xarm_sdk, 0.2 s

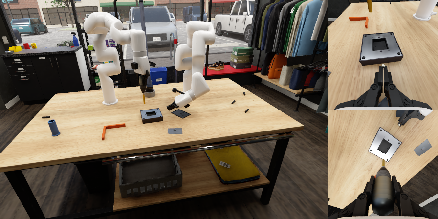R 415 -69 272, 0 -1 -100, 83 56 0, 36. L 396 106 65, -8 -87 -48, -100 9 0, 2. Camera 1522 -112 629, -88 14 -45, 17 98 -4
right.set_servo_cartesian([414.8, -69.4, 271.8, -179.8, 0.3, 124.2])
right.set_gripper_position(343)
left.set_servo_cartesian([395.7, 105.6, 64.7, -179.9, -61.2, -95.5])
left.set_gripper_position(19)

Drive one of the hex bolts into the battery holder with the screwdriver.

right.set_servo_cartesian([411.0, -16.1, 266.8, -180.2, 0.7, 129.2])
right.set_gripper_position(2)
left.set_servo_cartesian([395.5, 105.4, 64.7, -179.9, -61.2, -95.5])
left.set_gripper_position(0)
